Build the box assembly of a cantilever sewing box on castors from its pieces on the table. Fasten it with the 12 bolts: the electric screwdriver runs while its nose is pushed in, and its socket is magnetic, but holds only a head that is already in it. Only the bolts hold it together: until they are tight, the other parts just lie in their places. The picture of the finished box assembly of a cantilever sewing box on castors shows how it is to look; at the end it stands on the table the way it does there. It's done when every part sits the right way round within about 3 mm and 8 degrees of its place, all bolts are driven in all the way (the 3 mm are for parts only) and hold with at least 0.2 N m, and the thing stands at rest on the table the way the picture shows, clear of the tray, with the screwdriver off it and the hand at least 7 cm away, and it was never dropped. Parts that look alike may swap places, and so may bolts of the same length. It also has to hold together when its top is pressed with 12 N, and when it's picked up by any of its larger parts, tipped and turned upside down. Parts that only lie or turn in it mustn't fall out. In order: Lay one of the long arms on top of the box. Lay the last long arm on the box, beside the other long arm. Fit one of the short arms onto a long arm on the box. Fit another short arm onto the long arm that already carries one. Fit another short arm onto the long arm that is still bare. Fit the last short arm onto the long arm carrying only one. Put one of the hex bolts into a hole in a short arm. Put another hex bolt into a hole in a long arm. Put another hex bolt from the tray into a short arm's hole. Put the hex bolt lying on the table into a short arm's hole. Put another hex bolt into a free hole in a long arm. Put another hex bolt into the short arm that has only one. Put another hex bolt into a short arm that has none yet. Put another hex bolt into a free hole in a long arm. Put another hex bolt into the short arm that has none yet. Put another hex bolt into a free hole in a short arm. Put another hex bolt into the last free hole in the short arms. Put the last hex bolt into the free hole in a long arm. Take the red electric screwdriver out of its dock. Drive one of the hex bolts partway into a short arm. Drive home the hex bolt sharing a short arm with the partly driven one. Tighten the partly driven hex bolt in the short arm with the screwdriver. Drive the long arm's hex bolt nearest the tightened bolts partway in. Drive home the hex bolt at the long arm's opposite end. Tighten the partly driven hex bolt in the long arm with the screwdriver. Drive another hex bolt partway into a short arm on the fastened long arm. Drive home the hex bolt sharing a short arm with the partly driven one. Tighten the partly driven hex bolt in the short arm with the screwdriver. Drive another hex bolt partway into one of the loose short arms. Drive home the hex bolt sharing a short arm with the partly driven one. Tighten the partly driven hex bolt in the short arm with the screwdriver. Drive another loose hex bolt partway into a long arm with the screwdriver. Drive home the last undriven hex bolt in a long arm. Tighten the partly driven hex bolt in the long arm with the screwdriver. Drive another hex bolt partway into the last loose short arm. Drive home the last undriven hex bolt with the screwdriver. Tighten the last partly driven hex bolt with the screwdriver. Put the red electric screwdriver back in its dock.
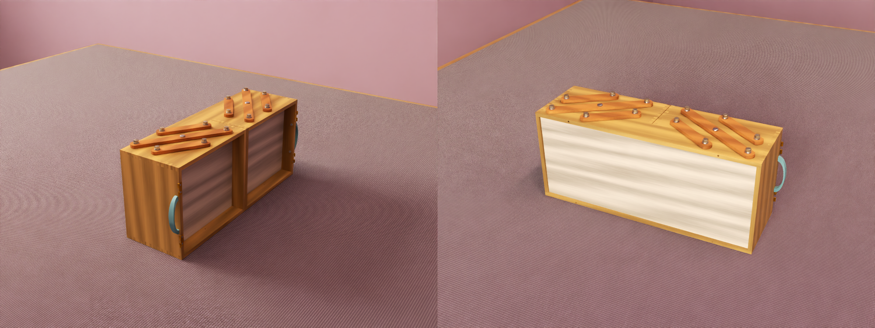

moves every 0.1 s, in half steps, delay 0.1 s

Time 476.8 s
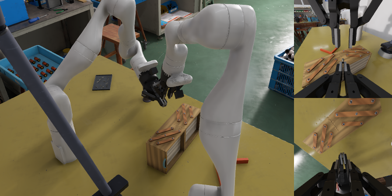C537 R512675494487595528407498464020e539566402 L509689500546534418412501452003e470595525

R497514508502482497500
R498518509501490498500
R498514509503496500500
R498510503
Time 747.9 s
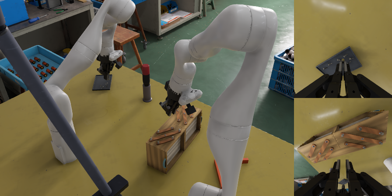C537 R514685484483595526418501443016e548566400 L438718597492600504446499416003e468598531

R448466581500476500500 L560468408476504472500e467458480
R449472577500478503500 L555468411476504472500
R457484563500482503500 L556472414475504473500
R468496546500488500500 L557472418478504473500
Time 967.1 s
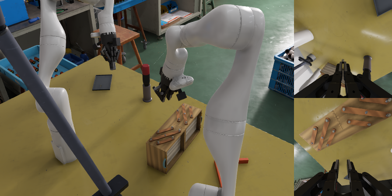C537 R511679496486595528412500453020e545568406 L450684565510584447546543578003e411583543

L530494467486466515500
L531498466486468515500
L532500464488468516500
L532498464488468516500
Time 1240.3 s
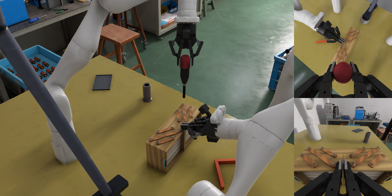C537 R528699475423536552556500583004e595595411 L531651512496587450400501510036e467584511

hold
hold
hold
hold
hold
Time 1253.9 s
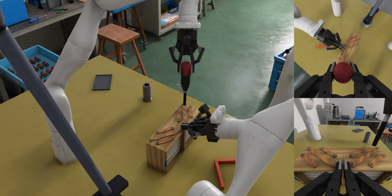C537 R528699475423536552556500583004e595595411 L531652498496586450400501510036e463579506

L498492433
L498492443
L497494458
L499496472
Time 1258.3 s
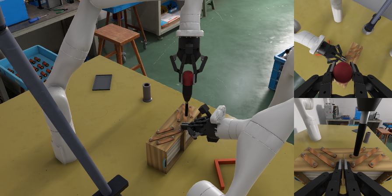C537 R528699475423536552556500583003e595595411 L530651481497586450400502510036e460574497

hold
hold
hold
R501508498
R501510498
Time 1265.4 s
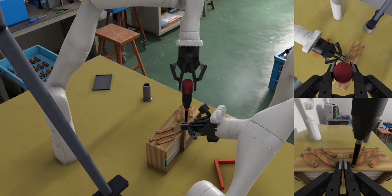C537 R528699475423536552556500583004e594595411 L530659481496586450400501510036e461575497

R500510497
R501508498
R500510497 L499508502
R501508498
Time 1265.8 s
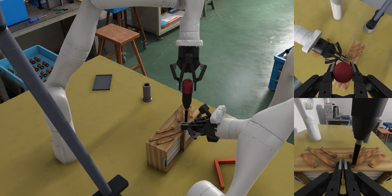C537 R528699475423536552556500583004e594595411 L530660481496586450400502510036e461575497

R500510497
R501508498
R500510497
R501508498
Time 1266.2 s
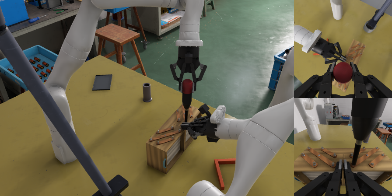C537 R528699475423536552556500583003e594595411 L530660482496586450400502510036e461575497

R500512497
R501508498
R500512497
L499504502
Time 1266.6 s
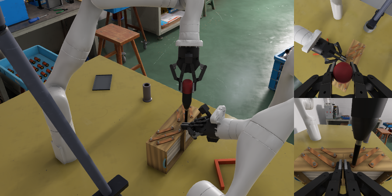C537 R528699475423536552556500583004e595595411 L530660482496586450400502510036e461575497

L499498502
R500510497 L500496500
R501508498
hold
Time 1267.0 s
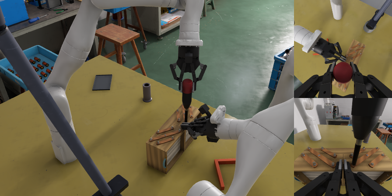C537 R528699475423536552556500583004e595595411 L530659482496586450400501510036e461575497

hold
hold
R500510497
hold
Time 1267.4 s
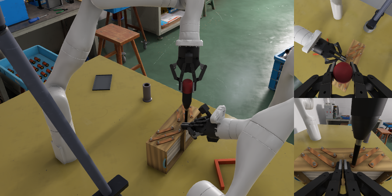C537 R528699475423536552556500583004e594595411 L530659481496586450400501510036e461575497

R500512497
L499500502
L499502502
L499504502
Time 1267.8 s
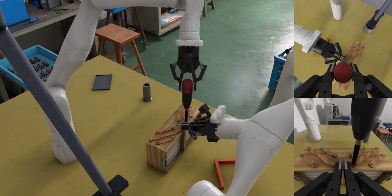C537 R528699475423536552556500583004e595595411 L530659481497586450400502510036e461575497

R500510497
L500506500
L500508500
L500510500
L500510500
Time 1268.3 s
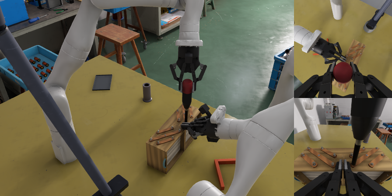C537 R528699475423536552556500583003e595595411 L530660482497586450400502510036e461575497

R500508497 L500510500
R500510497 L500512500
hold
L500512500
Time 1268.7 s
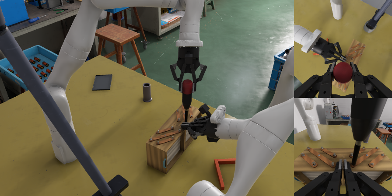C537 R528699475423536552556500583004e595595411 L530660481496586450400501510036e461575497

hold
hold
hold
hold
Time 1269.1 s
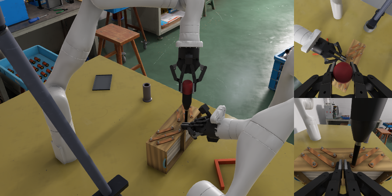C537 R528699475423536552556500583004e595595411 L530660481496586450400501510036e461575497

hold
hold
R500508497
hold
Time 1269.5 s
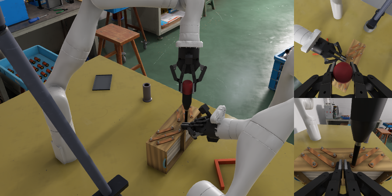C537 R528699475423536552556500583004e595595411 L530661481496586450400501510036e461575497

R500510497 L499508502
hold
hold
hold
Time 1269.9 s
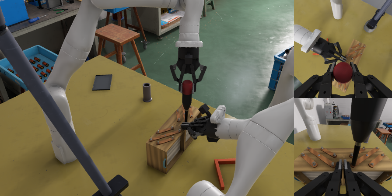C537 R528699475423536552556500583004e594595411 L530660481497586450400502509036e461575497

hold
hold
hold
L500504500
L500498500
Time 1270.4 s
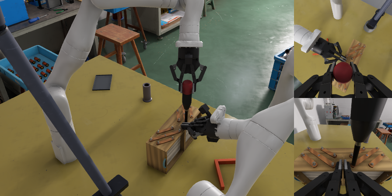C537 R528699475423536552556500583004e595595411 L530660481497586450400502510036e461575497

L498498499
hold
hold
hold
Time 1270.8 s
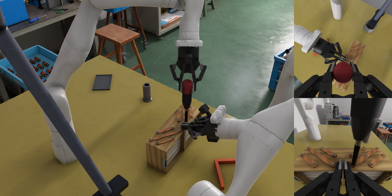C537 R528699475423536552556500583004e595595411 L530660481497587450400502509036e460575497

hold
hold
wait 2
L499500502
L499498502
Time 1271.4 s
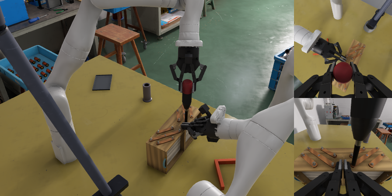C537 R528699475423536552556500583003e595595411 L530660481497587450400502510036e461575497

L499492502
L500484500
R500508497 L499474502
R500512497 L498466509
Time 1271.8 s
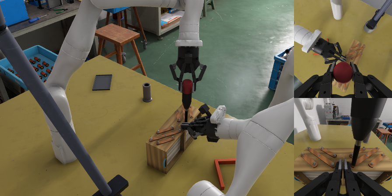C537 R528699475423536552556500583004e595595411 L530660482497586450400502509036e460575497

L501474518
R500510497 L502480534
L501484548
L501490558
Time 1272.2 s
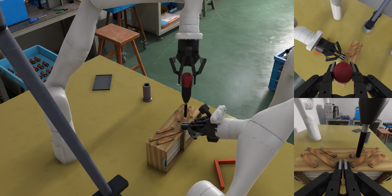C537 R528699475423536552556500583003e595595411 L530654485496587450400501510036e460575498

R500508497 L502496567
L501496574
L500494576
R500510497 L500494563
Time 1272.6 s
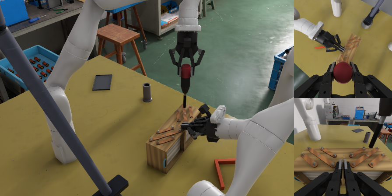C537 R528699475423536552556500583004e594595411 L530653499496587450400501510036e463579505

R500508497 L502496544
R500510497 L504498528
L501498518
L503498510
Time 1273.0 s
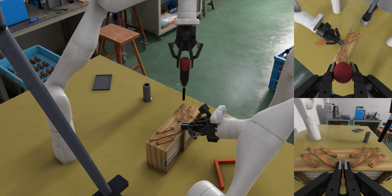C537 R528699475423536552556500583004e594595411 L530652509496587450400501510036e465583511

L501498506
hold
L499498502
hold
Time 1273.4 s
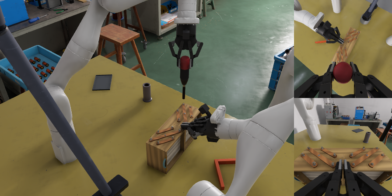C537 R528699475423536552556500583004e595595411 L531652511496587450400501510036e466583512

hold
hold
hold
hold
hold
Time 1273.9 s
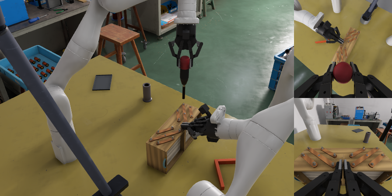C537 R528699475423536552556500583004e595595411 L530652511496587450400501510036e466583512

hold
hold
hold
hold
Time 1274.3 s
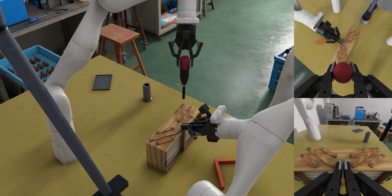C537 R528699475423536552556500583004e595595411 L530652511496587450400501510036e466583512

R500508497
R500510497
R500508497
R500510497
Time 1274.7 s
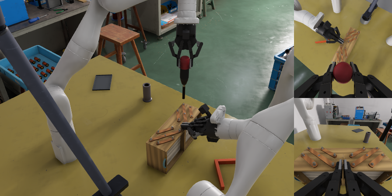C537 R528699475423536552556500583004e594595411 L530652511496587450400501510036e466583512

R500508497
R500510497
hold
hold
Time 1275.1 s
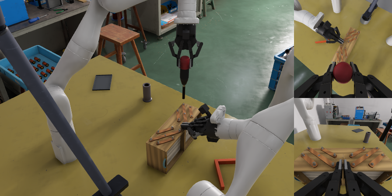C537 R528699475423536552556500583004e594595411 L530652511496587450400501510036e466583512

hold
hold
hold
hold
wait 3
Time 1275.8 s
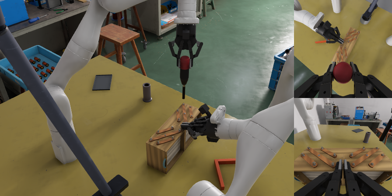C537 R528699475423536552556500583004e595595411 L530652511496587450400501510036e466583512

hold
hold
hold
hold
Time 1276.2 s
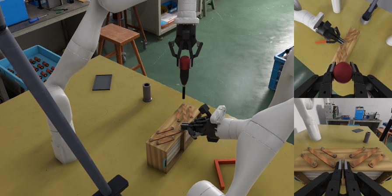C537 R528699475423536552556500583004e595595411 L530652511496587450400501510036e466583512

hold
hold
hold
hold
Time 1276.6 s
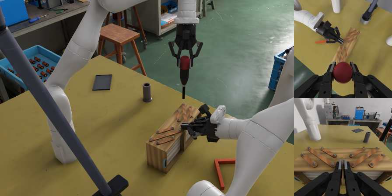C537 R528699475423536552556500583003e595595411 L530652511496587450400501510036e466583512

hold
hold
hold
hold
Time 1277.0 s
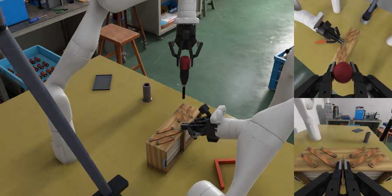C537 R528699475423536552556500583004e595595411 L530652511496587450400501510036e466583512

hold
L500500500
L500506500
L500498500
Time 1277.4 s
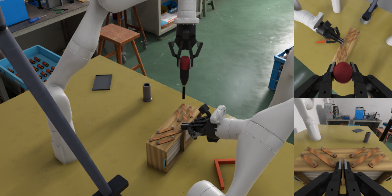C537 R528699475423536552556500583004e595595411 L531652511496587450400501510036e466583512

hold
hold
hold
hold
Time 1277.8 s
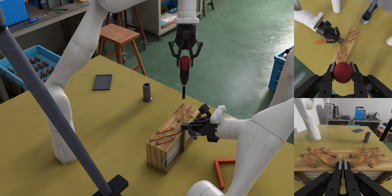C537 R528699475423536552556500583004e595595411 L531652511496587450400501510036e466583512

hold
hold
hold
hold
